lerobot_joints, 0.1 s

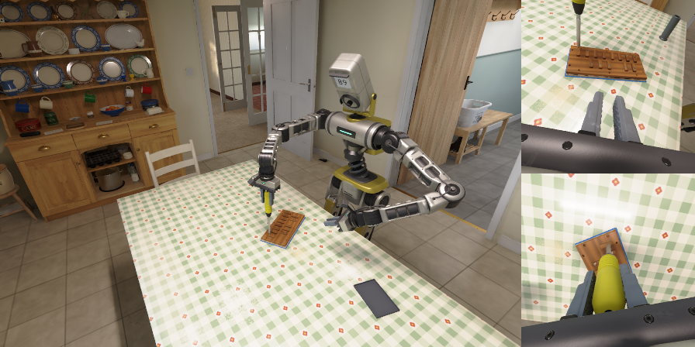R joints 88 1 -91 47 -91 87 25, 565 -16 222, 1 1 -100, 36 -93 0, 32. L joints 11 69 -37 111 -61 39 -74, 383 186 150, 26 -82 -51, -95 -31 1, 16. Torso joints 457. Base. Camera 1137 885 936, -46 -76 -47, -84 54 -5
{"right_j1.pos": 88.1, "right_j2.pos": 1.3, "right_j3.pos": -90.8, "right_j4.pos": 46.9, "right_j5.pos": -91.0, "right_j6.pos": 87.4, "right_j7.pos": 24.6, "right_grip.pos": 29, "left_j1.pos": 10.8, "left_j2.pos": 68.8, "left_j3.pos": -37.0, "left_j4.pos": 111.1, "left_j5.pos": -61.0, "left_j6.pos": 38.5, "left_j7.pos": -73.6, "left_grip.pos": 14, "t1.pos": 457.3, "forward.pos": 0.0, "left.pos": 0.0, "turn_left.pos": 0.0}

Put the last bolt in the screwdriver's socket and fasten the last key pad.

{"right_j1.pos": 88.1, "right_j2.pos": 1.4, "right_j3.pos": -90.8, "right_j4.pos": 47.0, "right_j5.pos": -91.0, "right_j6.pos": 87.4, "right_j7.pos": 24.7, "right_grip.pos": 0, "left_j1.pos": 11.0, "left_j2.pos": 68.9, "left_j3.pos": -37.2, "left_j4.pos": 111.2, "left_j5.pos": -61.3, "left_j6.pos": 38.7, "left_j7.pos": -73.3, "left_grip.pos": 14, "t1.pos": 457.4, "forward.pos": -0.1, "left.pos": 0.0, "turn_left.pos": 0.0}
